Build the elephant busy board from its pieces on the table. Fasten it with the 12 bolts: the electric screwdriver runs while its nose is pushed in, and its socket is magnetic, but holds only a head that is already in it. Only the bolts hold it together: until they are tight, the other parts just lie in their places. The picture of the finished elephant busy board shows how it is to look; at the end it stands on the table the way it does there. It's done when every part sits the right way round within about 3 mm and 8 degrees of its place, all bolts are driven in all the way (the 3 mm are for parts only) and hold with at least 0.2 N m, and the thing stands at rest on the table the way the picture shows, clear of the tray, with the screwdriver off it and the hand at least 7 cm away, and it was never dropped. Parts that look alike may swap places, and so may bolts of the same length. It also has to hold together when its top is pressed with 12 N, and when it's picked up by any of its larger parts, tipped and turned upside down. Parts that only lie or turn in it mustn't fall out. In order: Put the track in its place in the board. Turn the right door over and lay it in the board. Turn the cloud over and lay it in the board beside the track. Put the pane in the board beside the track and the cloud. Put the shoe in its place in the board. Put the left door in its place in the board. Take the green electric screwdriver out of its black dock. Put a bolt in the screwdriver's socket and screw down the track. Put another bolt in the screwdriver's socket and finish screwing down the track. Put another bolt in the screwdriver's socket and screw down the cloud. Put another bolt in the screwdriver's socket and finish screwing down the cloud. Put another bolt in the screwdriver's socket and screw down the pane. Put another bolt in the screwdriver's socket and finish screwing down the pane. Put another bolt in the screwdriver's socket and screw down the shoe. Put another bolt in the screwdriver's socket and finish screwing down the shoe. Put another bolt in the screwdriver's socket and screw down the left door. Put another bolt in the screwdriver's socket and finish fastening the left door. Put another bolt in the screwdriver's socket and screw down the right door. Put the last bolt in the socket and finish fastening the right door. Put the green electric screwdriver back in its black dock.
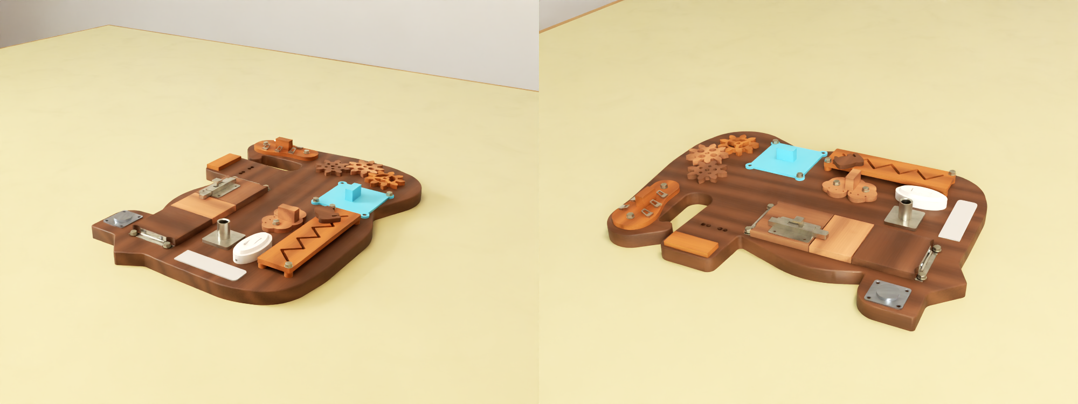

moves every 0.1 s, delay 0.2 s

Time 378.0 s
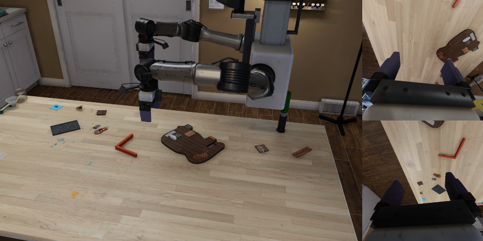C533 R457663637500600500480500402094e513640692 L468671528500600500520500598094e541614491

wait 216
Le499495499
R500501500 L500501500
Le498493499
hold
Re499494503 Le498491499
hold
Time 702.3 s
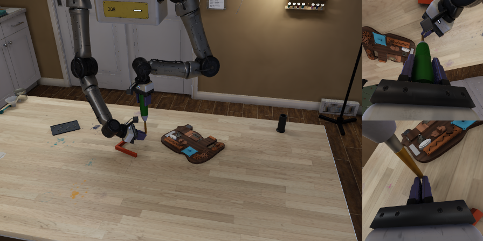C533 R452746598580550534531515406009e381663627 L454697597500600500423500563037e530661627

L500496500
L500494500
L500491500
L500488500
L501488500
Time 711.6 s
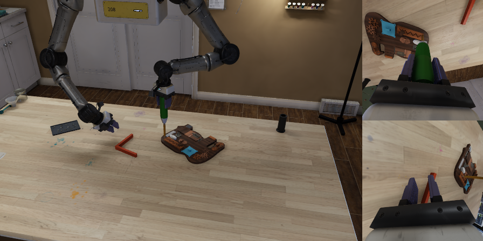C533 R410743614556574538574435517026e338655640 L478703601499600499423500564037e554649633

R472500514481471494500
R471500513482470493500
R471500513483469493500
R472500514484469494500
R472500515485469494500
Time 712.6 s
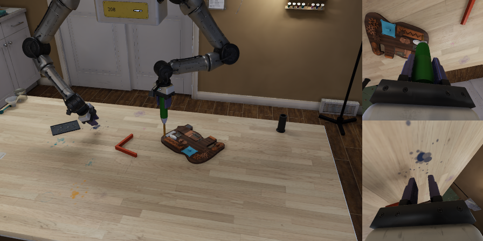C533 R381743630531587538486464592026e319642643 L478703601499600499423500564037e554648633

R471499516491466494500
R472500514491466494500
R473500513492466494500
R473500512493466495500
R472499513494466495500
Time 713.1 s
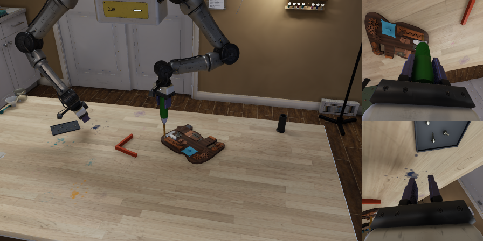C533 R366743637518591537430485570026e313635644 L478703601499600499423500564037e554648633

R473500513495466495500
R474501513496468495500
R479505511498474496500
R484509509498480497500
R490511506499488498500
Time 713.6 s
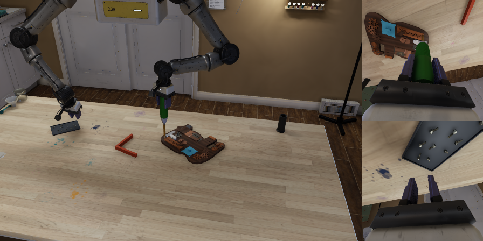C533 R352743644504593536402498519026e309631644 L478703601499600499423500564037e554648633

R495510504500494499500
R499506501
hold
R500501500
hold
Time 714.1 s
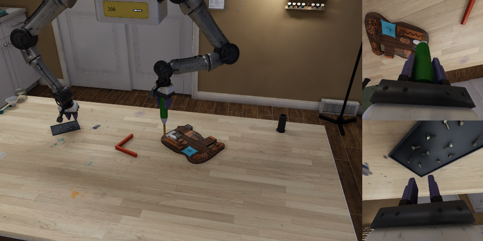C533 R348747646501594535400500503026e310632644 L478703601499600498423500564037e554648633

hold
hold
hold
hold
hold
hold
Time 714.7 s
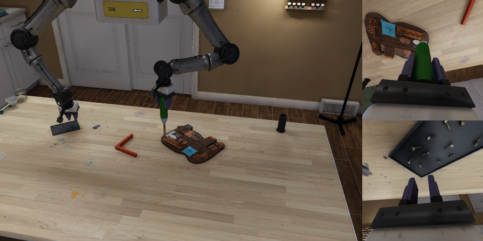C533 R348747646501594535400500503026e310632644 L478703601499600499423500564037e554648633

hold
hold
hold
hold
hold
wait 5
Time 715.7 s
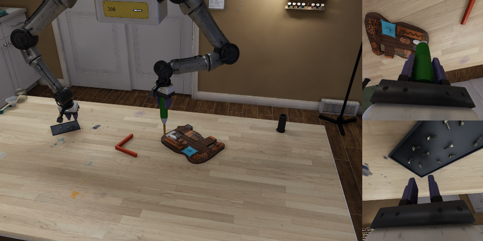C533 R348747646501594535400500503026e310632644 L478703601499600499423500564037e554648633

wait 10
R499501500500498500483 L500499500
R498505500500493500500 L500502500
R497510499499489500500 L500504500
R498512499499491500500 L500504499
R500512500 L499502499
R501510500 L499501500
R501508500 L499501500
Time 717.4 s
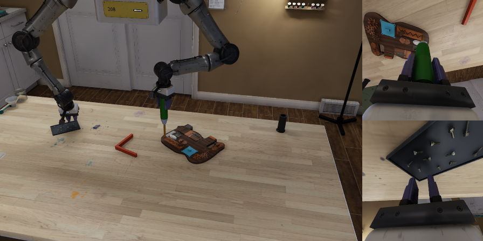C533 R347751646497594534400500491016e313636642 L478705601499600499423500564037e553649634

R501506500 L500501500
R500504500500500500492 L500501500
R500502500 L500501501
L500502501
hold
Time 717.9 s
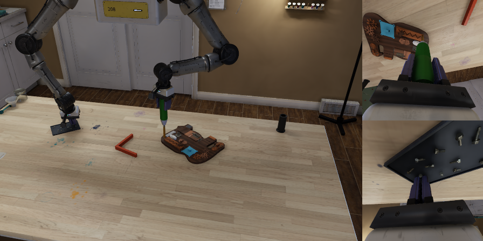C533 R347755646497594534400500491002e315637641 L478705601499600498423500564037e553649634

hold
L500501500
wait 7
L500499500
L499497500
L500497500
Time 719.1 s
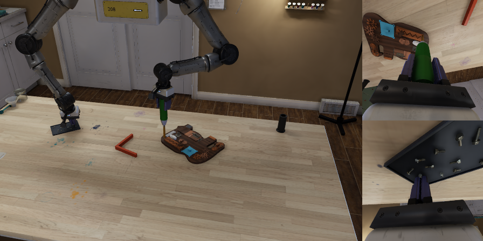C533 R347755646497594534400500491002e315638641 L478705601499600498423501564037e553649634

L500496500
hold
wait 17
L500500500
L500501500
L500502500
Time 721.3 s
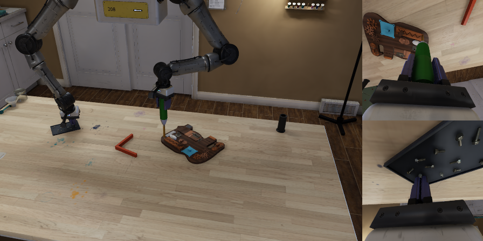C533 R347755646497594534400500491002e315638641 L478705601499600499423500564037e553649634

hold
L501501500
L501502500
hold
hold
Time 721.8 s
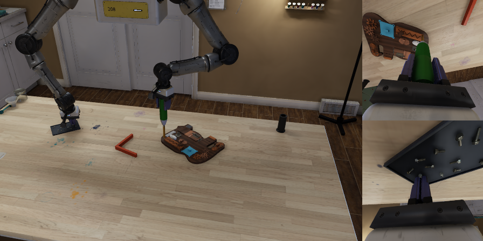C533 R347755646497594534400500491002e315637641 L478705601499600499423500564037e553649634

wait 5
L501498500
L501496500
L500497500
L499497499
hold
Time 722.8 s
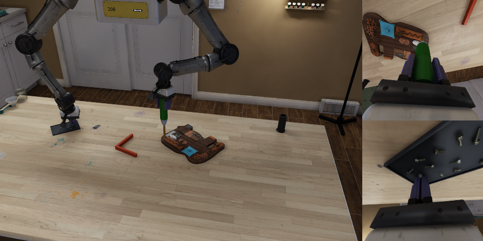C533 R347755646497594534400500491002e315638641 L478705601499600499423500564037e553649634

L500498500
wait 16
L500500500
L500501501
L500501501
L500501500
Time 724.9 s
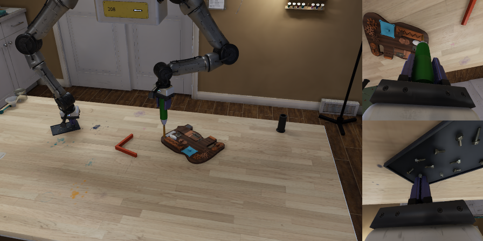C533 R347755646497594534400500491002e315638641 L478705601499600498423500564037e553649634

hold
L500501500
hold
hold
L500501500
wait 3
L501500500
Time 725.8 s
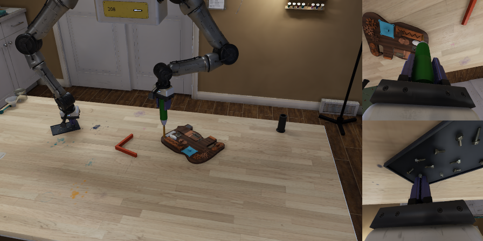C533 R347755646497594534400500491002e315638641 L478705601499600499423500564037e553649634

L501498500
L500497500
L499496500
L499496500
L500497500
hold
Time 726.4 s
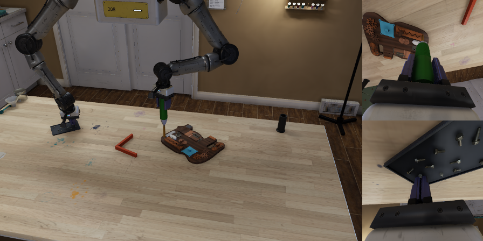C533 R347755646497594534400500491002e315638641 L478705601499600499423500564037e553649634

hold
hold
hold
hold
hold
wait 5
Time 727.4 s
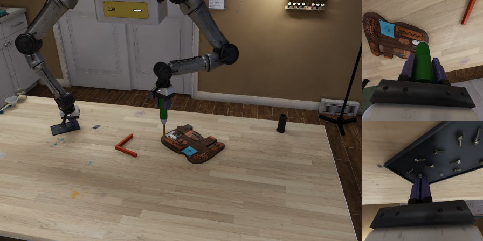C533 R347755646497594534400500491002e315638641 L478704601499600499423500564037e553649634

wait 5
L500500499
hold
L501500498
L501501499
hold
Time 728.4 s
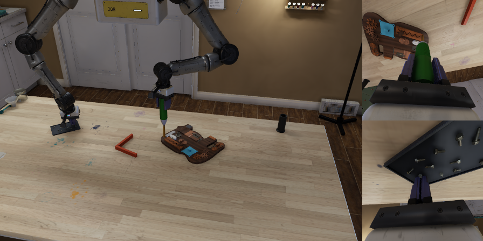C533 R347755646497594534400500491002e315638641 L478705601499600499423500564037e553649634

L500501500
L500502500
hold
hold
hold
hold
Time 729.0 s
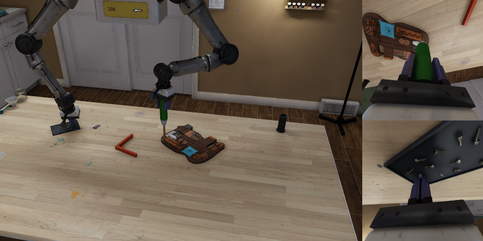C533 R347755646497594534400500491002e315637641 L478706601499600499423500564037e553649634

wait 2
L500500500
L499498500
L499497500
L500496500
L501496500
hold
L500498500
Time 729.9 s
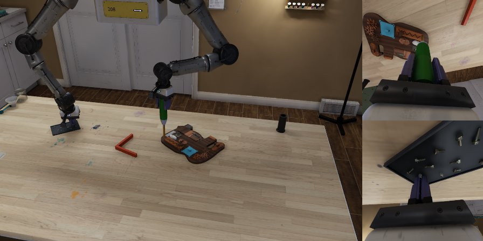C533 R347755646497594534400500491002e315638641 L478705601499600499423500564037e553649634

hold
hold
hold
hold
hold
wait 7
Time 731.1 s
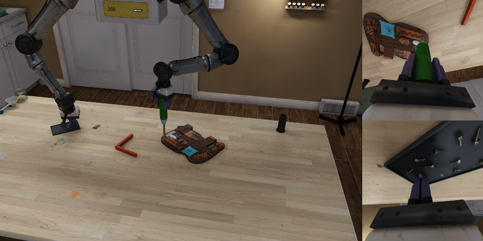C533 R347755646497594534400500491002e315638641 L478704601499600499423500564037e553649634

hold
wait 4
L501499500
L501500501
L501501501
L500501501
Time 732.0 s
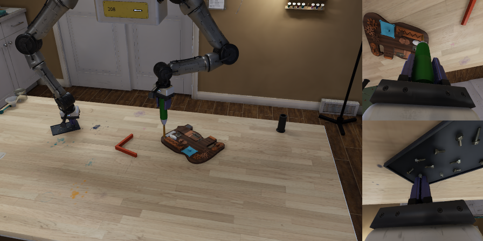C533 R347755646497594534400500491002e315638641 L478705601499600498423500564037e553649634

L500501500
L500501500
L500502499
hold
hold
hold
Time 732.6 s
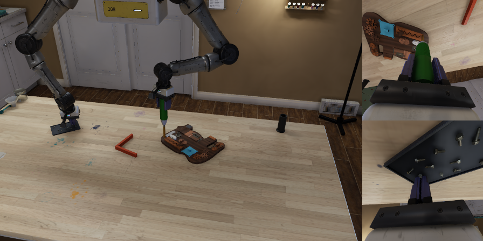C533 R347755646497594534400500491002e315637641 L478706601499600499423500564037e553649634

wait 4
L500499500
L500497500
L500497500
L500496501
hold
L500498500
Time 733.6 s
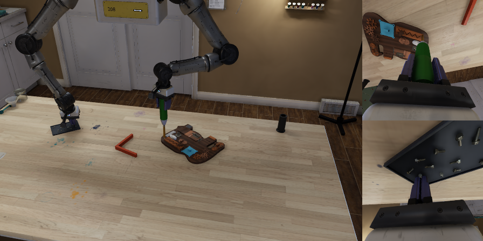C533 R347755646497594534400500491002e315638641 L478705601499600499423500564037e553649634

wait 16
L500499500
L500500500
hold
L500500499
L500501499
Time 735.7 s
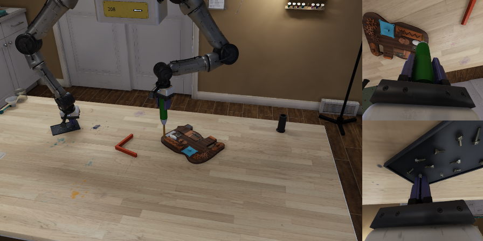C533 R347755646497594534400500491002e315638641 L478705601499600498423500564037e553649634

L499501499
L500501500
L500502500
hold
hold
